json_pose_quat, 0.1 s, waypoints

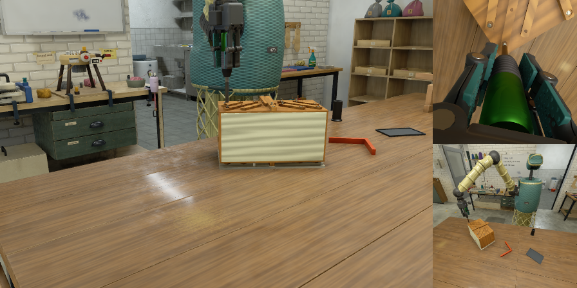R 691 -612 308, -1 3 -100, 99 16 -1, 29. Base. Camera 1552 -1230 387, -79 54 -29, 56 83 -1
{"arm": {"position": [0.691, -0.612, 0.308], "rotation": [0.015, -0.650, -0.760, -0.009], "gripper": 0.029}, "base": [0.000, 0.000, 0.000]}

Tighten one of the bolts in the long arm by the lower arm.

{"arm": {"position": [0.690, -0.611, 0.304], "rotation": [0.013, -0.650, -0.760, -0.005], "gripper": 0.001}}
